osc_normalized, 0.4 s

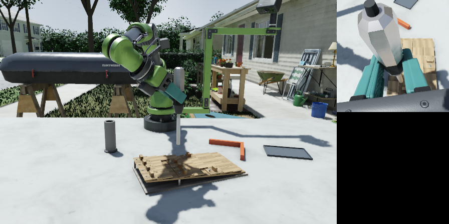R 448 47 232, -41 69 -60, 86 52 1, 30. Camera 1157 4 359, -97 2 -24, 2 100 1

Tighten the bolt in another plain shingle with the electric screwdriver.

[-0.199, 0.159, -0.071, 0.000, 0.000, 0.000, 0.98]
